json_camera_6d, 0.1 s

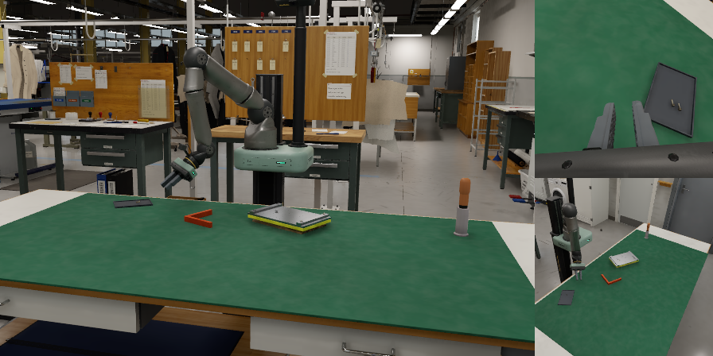R -404 29 2104, -68 66 -31, -67 -40 63, 19. Base. Camera 532, 1 -98 -20
{"arm": {"position": [-0.404, 0.029, 2.104], "rotation": [-0.292, -0.637, -0.714, -0.670, -0.396, 0.627], "gripper": 0.019}, "base": [0.000, 0.000, 0.000]}

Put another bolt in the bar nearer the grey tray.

{"arm": {"position": [-0.441, 0.025, 2.139], "rotation": [-0.324, -0.718, -0.616, -0.640, -0.313, 0.702], "gripper": 0.019}, "base": [0.000, 0.000, 0.000]}
